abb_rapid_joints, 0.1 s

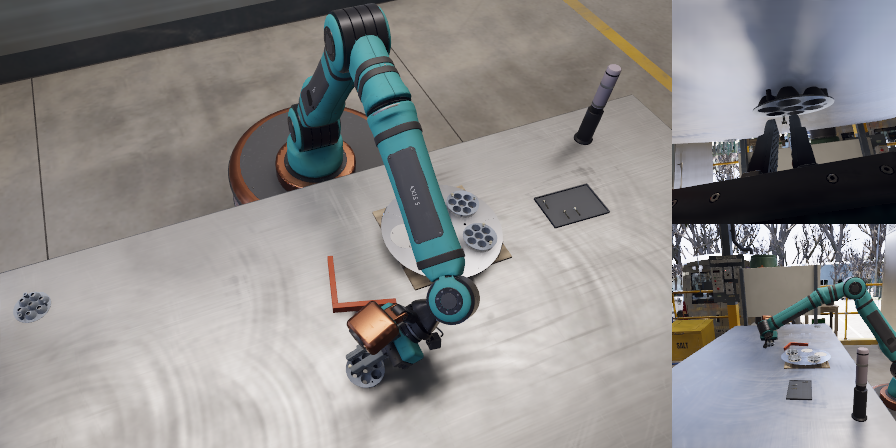R joints -20 28 89 -58 75 110, 902 117 31, 28 -77 -58, 92 38 -6, 14. Base. Camera 1384 87 1046, -63 -1 -78, -2 100 0
MoveAbsJ [-20.3,28.4,89.4,-58.0,75.1,109.6], vmax, fine, tool0;
g_MoveTo 14.0;
Set_base [0.0,0.0,0.0];

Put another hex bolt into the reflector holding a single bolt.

MoveAbsJ [-20.3,28.2,89.1,-57.9,75.3,109.1], vmax, fine, tool0;
Set_base [0.0,-0.1,0.0];
